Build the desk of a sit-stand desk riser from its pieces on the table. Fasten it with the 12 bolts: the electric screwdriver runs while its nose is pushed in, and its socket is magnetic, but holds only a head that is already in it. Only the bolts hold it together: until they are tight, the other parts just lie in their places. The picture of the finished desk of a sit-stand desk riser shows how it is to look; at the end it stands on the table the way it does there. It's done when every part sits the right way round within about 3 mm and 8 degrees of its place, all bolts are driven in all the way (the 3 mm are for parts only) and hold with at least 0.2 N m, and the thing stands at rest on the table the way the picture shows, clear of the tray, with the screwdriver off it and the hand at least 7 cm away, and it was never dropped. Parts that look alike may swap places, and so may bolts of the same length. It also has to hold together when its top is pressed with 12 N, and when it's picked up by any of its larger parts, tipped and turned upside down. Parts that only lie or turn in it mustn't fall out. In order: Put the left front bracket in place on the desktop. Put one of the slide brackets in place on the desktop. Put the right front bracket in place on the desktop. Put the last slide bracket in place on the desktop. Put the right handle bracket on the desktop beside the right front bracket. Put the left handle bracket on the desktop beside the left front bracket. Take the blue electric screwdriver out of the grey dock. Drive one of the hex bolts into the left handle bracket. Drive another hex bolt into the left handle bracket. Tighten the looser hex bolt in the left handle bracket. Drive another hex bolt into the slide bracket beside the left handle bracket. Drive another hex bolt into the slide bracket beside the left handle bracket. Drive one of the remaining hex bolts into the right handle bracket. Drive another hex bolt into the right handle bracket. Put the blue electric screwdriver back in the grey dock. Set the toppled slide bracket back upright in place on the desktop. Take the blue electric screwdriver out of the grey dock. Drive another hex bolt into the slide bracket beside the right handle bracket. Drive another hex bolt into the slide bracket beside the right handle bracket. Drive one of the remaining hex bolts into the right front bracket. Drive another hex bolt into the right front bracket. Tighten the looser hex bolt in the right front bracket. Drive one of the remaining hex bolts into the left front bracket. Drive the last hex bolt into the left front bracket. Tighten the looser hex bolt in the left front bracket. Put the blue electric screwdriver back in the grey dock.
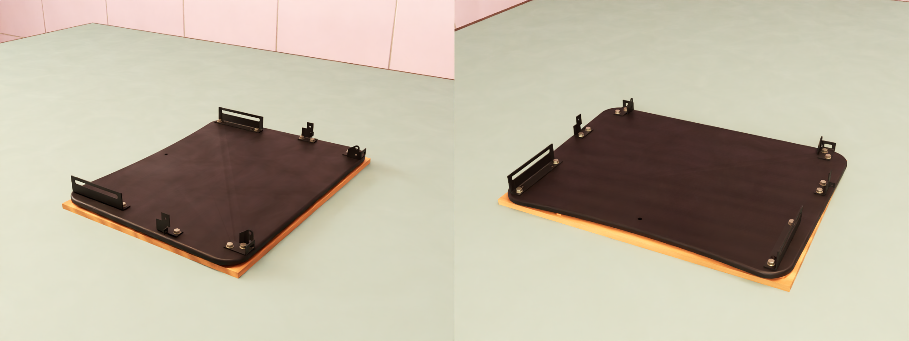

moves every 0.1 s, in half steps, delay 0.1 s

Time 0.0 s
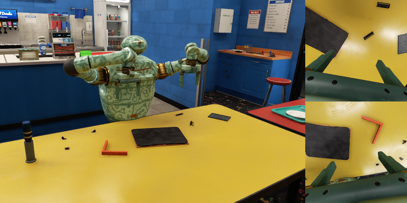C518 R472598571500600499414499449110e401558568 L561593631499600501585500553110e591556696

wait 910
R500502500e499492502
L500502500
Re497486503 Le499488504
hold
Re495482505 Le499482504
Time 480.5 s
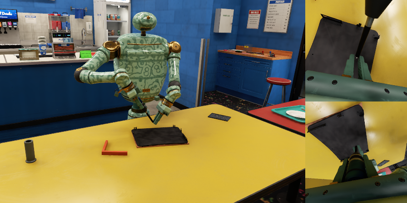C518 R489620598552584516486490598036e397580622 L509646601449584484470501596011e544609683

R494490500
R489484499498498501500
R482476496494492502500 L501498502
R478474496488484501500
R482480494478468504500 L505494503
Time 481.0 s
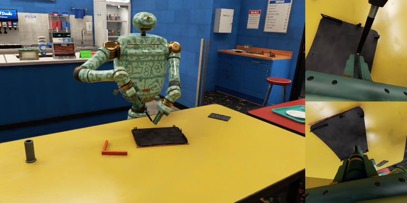C518 R487617597551584516483491598036e396578622 L509646602449585484470501596011e544609683

R486490495471454506500 L510490508
R493500496465444509500 L522502519501504496500
R493502498463440510500 L529522530503508489500
R493502498466438511500 L530548533505510486500
R493506498470436512500 L525564533505510486500
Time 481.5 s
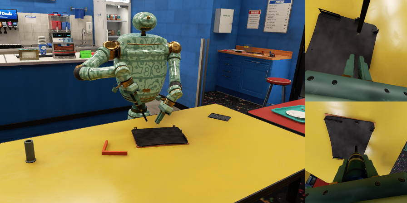C518 R483615595540591511442515580036e398575620 L514648605452587486473501596011e546611685

R495506497472434512500 L516558523504506491500
R495506497473434514500 L507540511
R494506500475432515500 L501522504
R496508499479432514500 L498510501
R495508497481432515500
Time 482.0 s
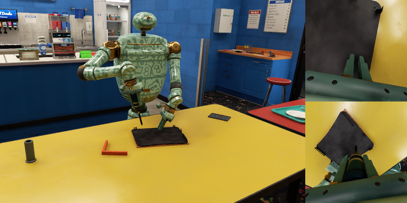C518 R482617593522597505405520524036e404575617 L517660610457590490478500597011e547613689

R495512497484432517500e528508495
R495512497486434518500
R495510497490438517500
R498506499493454512500
R498504501496472507500
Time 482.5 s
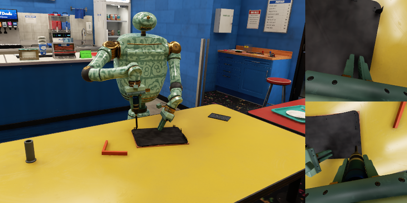C518 R482620592505600499408504460036e410576616 L517660610457590490478500597012e547612688

R500500500499486502500
hold
hold
hold
hold
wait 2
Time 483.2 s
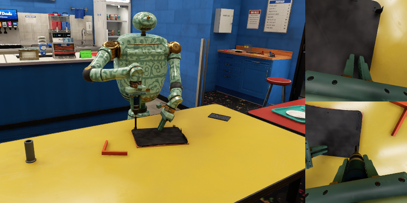C518 R482621592502600498414500448036e412577616 L517660610457590490478500597012e547612688

hold
hold
hold
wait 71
R500500500
R499504502
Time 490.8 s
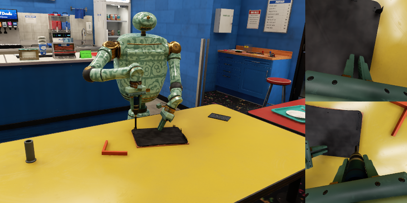C518 R482621592502600498414500448036e412577616 L517660610457590490478500597012e547612688

R499506502
R499508502
R499508504
R499508504
R499508502
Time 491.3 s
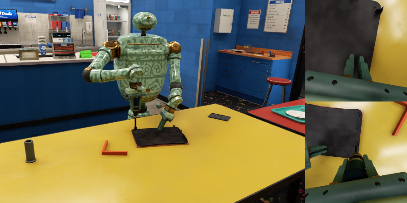C518 R481623593502600498414500448036e411578616 L517660610457590490478500597012e547612688

R498510501
R498508501
R498508501
R498506501
R498506501
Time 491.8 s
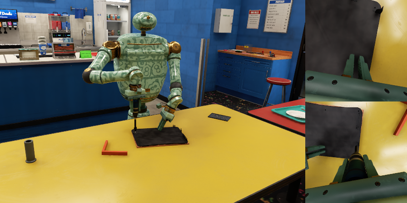C518 R481626593502600498414500448036e411580617 L517660610457590490478500597012e547612688

R498504501
R500504500
R499504498
hold
R500502500
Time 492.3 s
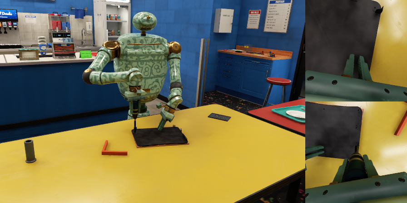C518 R481628593502600498414500448036e411581618 L517660610457590490478500597012e547612688

R500504500
R500498500 L500500500
hold
hold
hold
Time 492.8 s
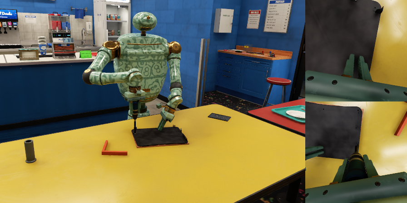C518 R481629593502600498414501448036e410581618 L517660610457590490478500597011e547613688

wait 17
R501496502
hold
R499496502
hold
R501500502
R501502502
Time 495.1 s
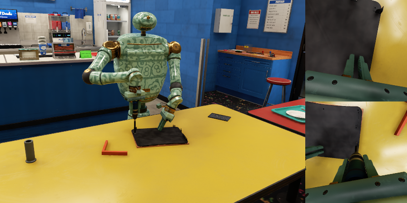C518 R481628593502600498414501448036e410581618 L517660610457590490478500597011e547612688

R500498500
hold
hold
R501498502
hold
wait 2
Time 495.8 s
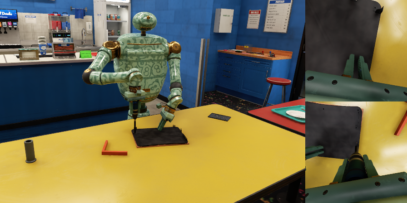C518 R481628593502600498414500448036e410581618 L517660610457590490478500597011e547612688

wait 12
R501496502
hold
R498494501
hold
hold
R501500502
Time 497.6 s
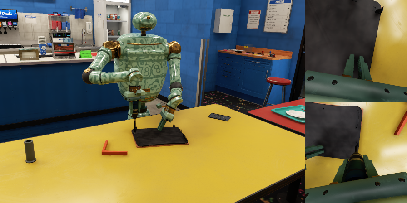C518 R480628593502600498414501448036e410580618 L517660610457590490478500597011e547612688

R501502502
R500502500
R500498500
hold
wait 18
R500496500
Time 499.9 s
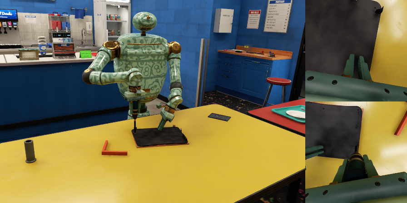C518 R481628593502600498414501448036e410580618 L517660610457590490478500597011e547612688

hold
R499494502
R499496502
R500498500
R499500498
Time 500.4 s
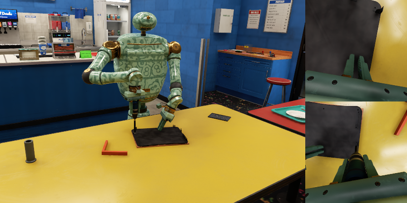C518 R480628593502600498414500448036e410580618 L517660610457590490478500597011e547612688

R500502500
hold
R500498500
hold
hold
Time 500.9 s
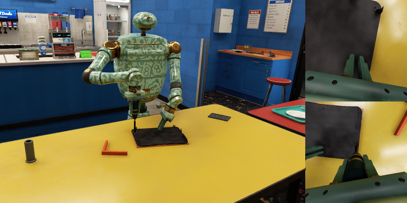C518 R480628593502600498414501448036e410580618 L517660610457590490478500597011e547612688

hold
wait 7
R501498502
hold
hold
hold
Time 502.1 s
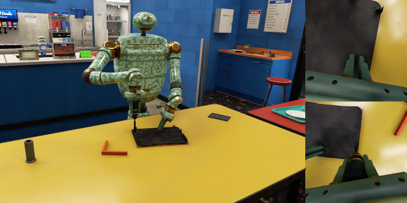C518 R480628593502600498414500448036e410580618 L517660610457590490478500597011e547612688

hold
hold
hold
hold
hold
R500496500
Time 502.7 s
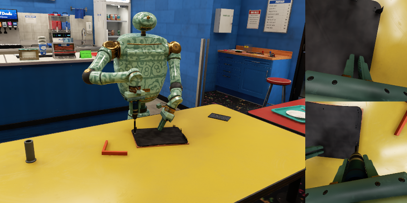C518 R480628593502600498414500448036e410580618 L517660610457590490478500597011e547612688

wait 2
R501496502
hold
R500498500
R500500500
R501502502
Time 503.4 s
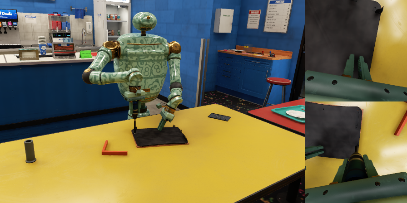C518 R480628593502600498414500448036e410580618 L517660610457590490478500597011e547612688

R501502502
R500502500
R498502501
R499502502
R501502502
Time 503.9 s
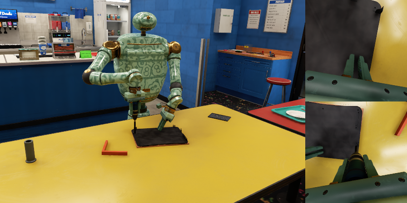C518 R480629593502600498414501448036e410581618 L517660610457590490478500597011e547612688

R500498500
hold
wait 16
R501498502
L500504500
hold
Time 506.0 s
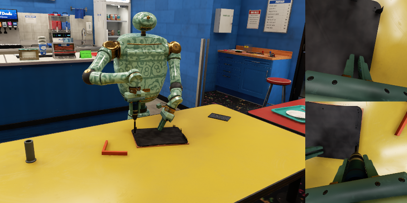C518 R480629593502600498414501449036e410581618 L517660610457590490478500597011e547612688

hold
R499498502
hold
R501500502
hold
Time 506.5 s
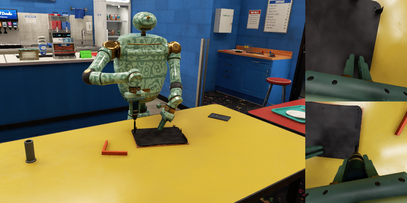C518 R480630594502600498414500448036e410581618 L517660610457590490478500597012e547612688

R500502500
R500506500
hold
R500506500
R500506500
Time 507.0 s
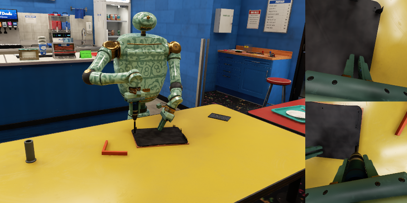C518 R480630593502600498414500449036e410581618 L517660610457590490478500597012e547612688

hold
R500506500
hold
hold
hold
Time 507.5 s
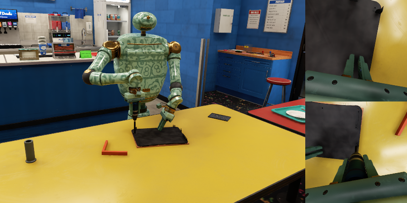C518 R480630593502600498414500449036e410581618 L517660610457590490478500597011e547612688

hold
hold
hold
hold
hold
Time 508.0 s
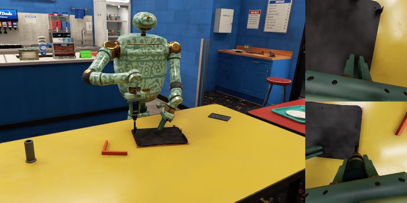C518 R480630593502600498414500448036e410581618 L517660610457590490478500597011e547612688

hold
hold
hold
hold
hold
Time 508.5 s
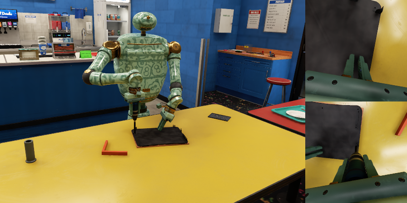C518 R480630593502600498414500448036e410581618 L517660610457590490478500597011e547612688

hold
hold
hold
hold
hold
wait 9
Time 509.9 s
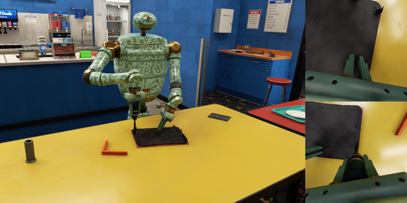C518 R480630593502600498414500448036e410581618 L517660610457590490478500597011e547612688

hold
hold
hold
hold
hold
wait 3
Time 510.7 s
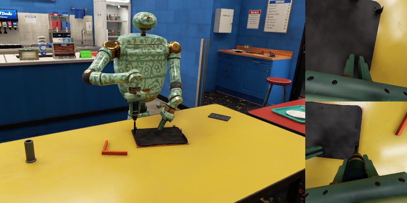C518 R480630593502600498414500448036e410581618 L517660610457590490478500597011e547612688

hold
hold
hold
hold
hold
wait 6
